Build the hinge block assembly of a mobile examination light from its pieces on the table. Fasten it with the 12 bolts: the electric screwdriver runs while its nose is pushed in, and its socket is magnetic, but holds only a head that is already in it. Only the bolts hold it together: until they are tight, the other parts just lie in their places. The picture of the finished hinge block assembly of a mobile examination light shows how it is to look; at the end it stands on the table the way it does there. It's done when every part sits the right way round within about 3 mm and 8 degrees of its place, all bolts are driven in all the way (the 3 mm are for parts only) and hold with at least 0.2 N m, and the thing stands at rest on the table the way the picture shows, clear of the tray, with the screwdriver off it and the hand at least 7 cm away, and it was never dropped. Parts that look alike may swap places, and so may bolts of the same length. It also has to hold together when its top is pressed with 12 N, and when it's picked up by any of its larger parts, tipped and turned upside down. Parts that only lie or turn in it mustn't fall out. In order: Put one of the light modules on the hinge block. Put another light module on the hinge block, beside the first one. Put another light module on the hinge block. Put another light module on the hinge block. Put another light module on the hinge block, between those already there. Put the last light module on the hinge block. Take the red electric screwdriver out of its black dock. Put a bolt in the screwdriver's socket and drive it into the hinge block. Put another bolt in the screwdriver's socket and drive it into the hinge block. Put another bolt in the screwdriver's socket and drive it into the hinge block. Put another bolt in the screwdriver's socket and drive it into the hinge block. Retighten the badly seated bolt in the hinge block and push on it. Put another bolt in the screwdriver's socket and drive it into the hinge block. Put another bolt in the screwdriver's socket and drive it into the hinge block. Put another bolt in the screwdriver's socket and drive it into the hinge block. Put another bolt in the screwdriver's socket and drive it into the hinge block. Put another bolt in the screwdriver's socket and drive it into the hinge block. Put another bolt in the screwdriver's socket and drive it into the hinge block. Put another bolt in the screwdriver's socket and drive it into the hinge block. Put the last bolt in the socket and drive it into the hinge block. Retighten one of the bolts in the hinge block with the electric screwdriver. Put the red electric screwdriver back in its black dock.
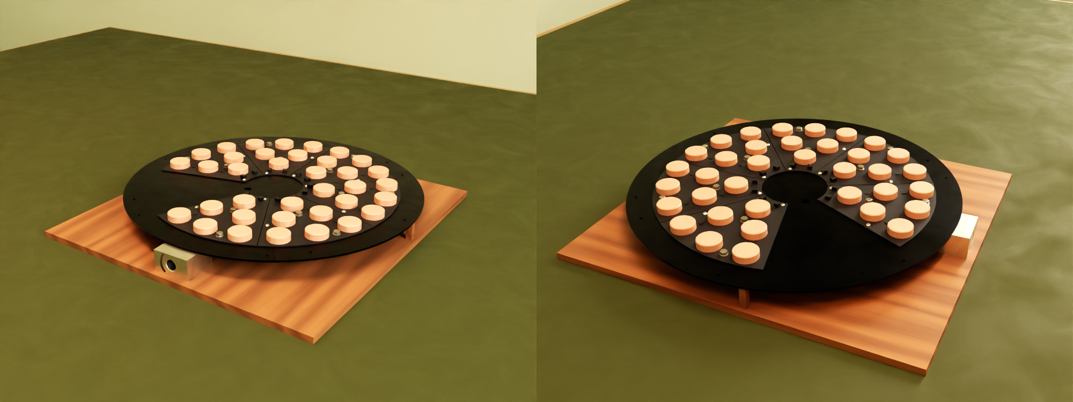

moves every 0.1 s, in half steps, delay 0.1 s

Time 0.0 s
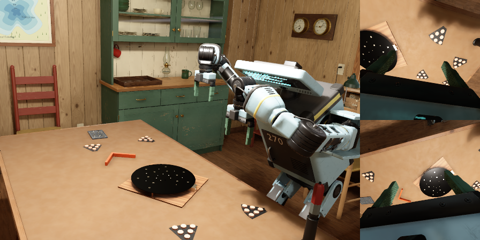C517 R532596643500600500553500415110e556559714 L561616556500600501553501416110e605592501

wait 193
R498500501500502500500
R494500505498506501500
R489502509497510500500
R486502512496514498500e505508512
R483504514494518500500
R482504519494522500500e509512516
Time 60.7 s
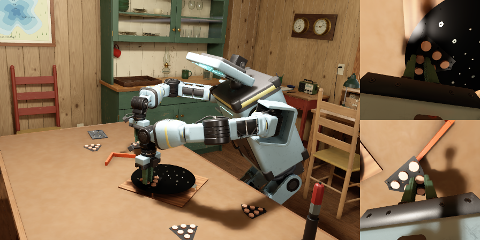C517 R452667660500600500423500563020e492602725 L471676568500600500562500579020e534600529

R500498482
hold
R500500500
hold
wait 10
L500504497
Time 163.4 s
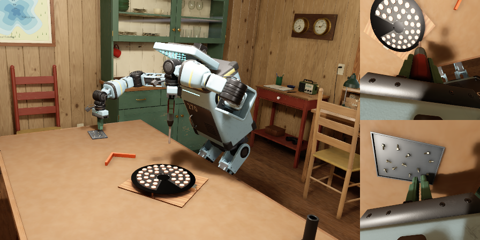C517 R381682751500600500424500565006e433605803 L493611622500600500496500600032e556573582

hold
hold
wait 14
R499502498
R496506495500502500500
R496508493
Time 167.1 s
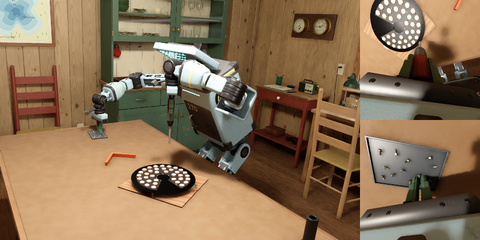C517 R380686749500600499426500567006e432607801 L493611622500600500496500600032e556573582

R500502500500500500503
R498502501500500500491
hold
hold
hold
R500496500
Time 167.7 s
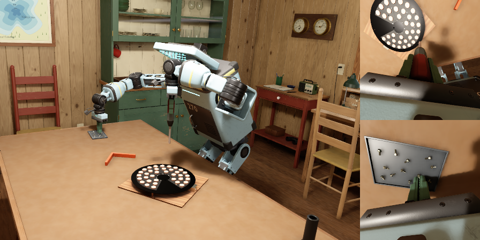C517 R380686749500600499426500567002e432607801 L493611622500600500496500600032e556573582

R502484499
R500474500
R501472502
R501480502
hold
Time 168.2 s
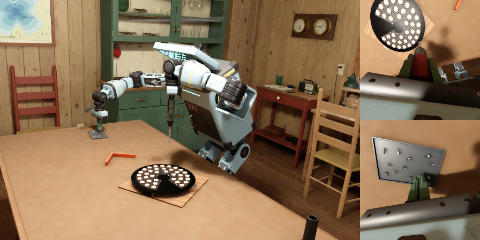C517 R380680749499600499426500567002e433605803 L493611622500600500496500600032e556573582

hold
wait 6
R502496499 L498498504
R502486499 L494496511501500502500
R506476495499496498500 L486496523503500503500
R517468483496490495500 L476494542504500505500
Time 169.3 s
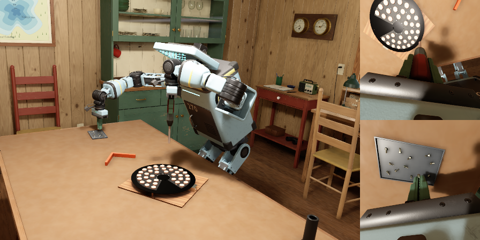C517 R380678749500600499425500567002e433604803 L492611624500600500496500600032e554572583

R531468468492484491500 L466494559507500508500
R550472451485476486500 L456494571508500509500
R565478435479468482500 L449494579509500511500e446486526
R572486427474464480500 L451494577509500511500
R576492423473464481500 L456498571508500509500
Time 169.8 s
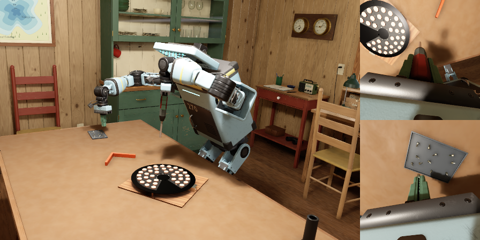C517 R393671736513598487414517547002e433604803 L480610642492599507496493600032e540570589

R578494422470464484500e495506488 L464508556507500508500
R579492420467462484500 L475518541505500506500
R578490422466464485500 L486524523
R578492422465464488500 L494524511
R578490422464466489500 L495516504
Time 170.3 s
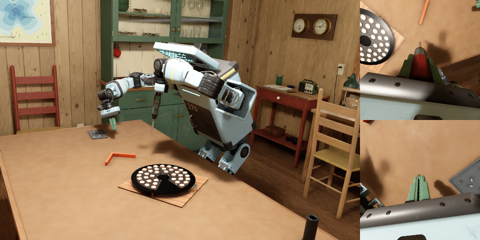C517 R414669714534588468408538507002e431608798 L473614654487599511497488599032e533571593

R576490420461468492500 L498510501
R576490420458470491500e495526476
R576488423458472491500
R576488423458472494500
R576490423456474496500
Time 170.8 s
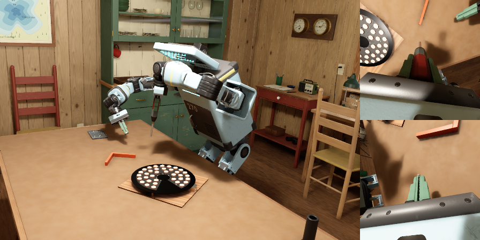C517 R435666692553569451415539464002e430616791 L473616654487599511497488599032e532572593

R576492423455476497500
R576492423453478498500
R575488424453482498500e509552458
R572488427453484498500
R562488438457486500500
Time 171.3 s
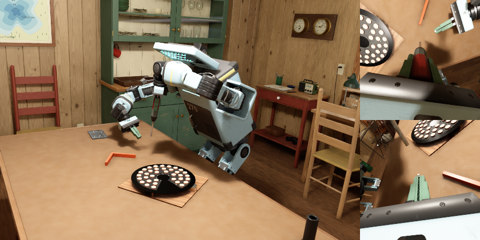C517 R456663671566544439427518434002e432631779 L473616654487599511497488599032e532572593

R553490448465490499500
R537492463476494500500
R521496479484498500500
R508498491
hold
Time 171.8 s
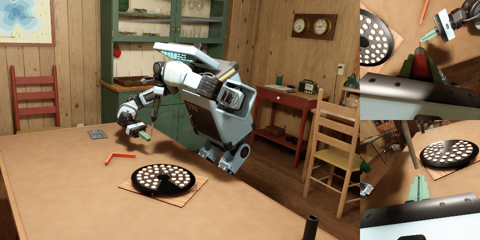C517 R467661660570528434432500427002e435639773 L473616654487599511497488599032e532572593

R500500500
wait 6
L498502501
L498506501
L498506501
L498506501
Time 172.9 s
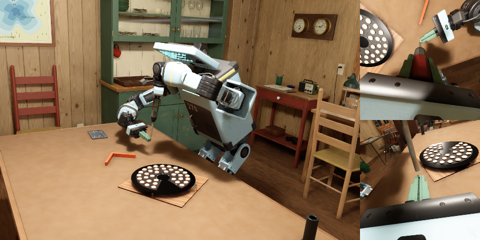C517 R467661660570528434432500427002e435639773 L472618654487599511497488599032e532573593

L498506501
L500504500
L501502502
L501504502
L500496500
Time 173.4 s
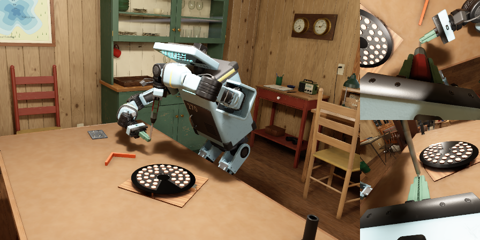C517 R467661660570528434432500427002e435639773 L472619654487599511497488599032e532574593

R500498500
hold
hold
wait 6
L501500502
hold
